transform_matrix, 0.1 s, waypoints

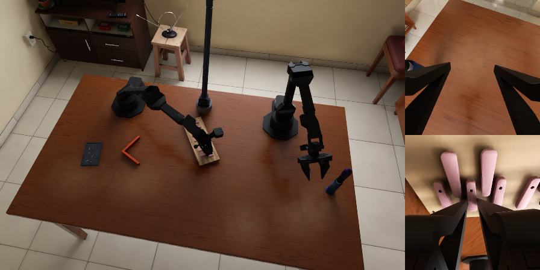R 314 82 30, -15 25 -96, -86 -50 0, 11. L 462 604 174, 64 22 -74, 32 -95 0, 60. Camera 1114 200 1395, -54 -10 -83, -18 98 -1
right matrix: 0.481 -0.864 -0.148 0.314 -0.826 -0.503 0.254 0.082 -0.294 0.001 -0.956 0.030; gripper: 0.011
left matrix: 0.700 0.325 0.636 0.462 0.240 -0.946 0.219 0.604 0.672 -0.001 -0.740 0.174; gripper: 0.060

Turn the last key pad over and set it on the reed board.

right matrix: 0.475 -0.867 -0.150 0.313 -0.830 -0.498 0.251 0.082 -0.293 0.006 -0.956 0.030; gripper: 0.002
left matrix: 0.702 0.328 0.632 0.462 0.250 -0.944 0.214 0.604 0.667 0.008 -0.745 0.174; gripper: 0.059
